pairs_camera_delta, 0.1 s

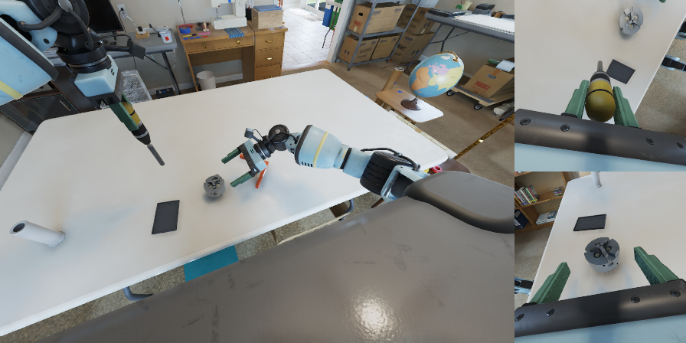R -96 0 602, -83 53 14, -38 -74 55, 99. L -308 -126 421, 1 60 80, 38 74 -55, 35. Base. Head -20 53. Camera 578, 0 -60 -80

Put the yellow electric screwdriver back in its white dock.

R: position x=+23 y=-30 z=-22 rotation rx=+3.1 ry=+5.4 rz=-4.7 | L: position x=-47 y=-1 z=-1 rotation rx=+0.0 ry=-0.2 rz=+0.1 grip=-34 | base forward=+0 left=+0 turn_left=+0.0
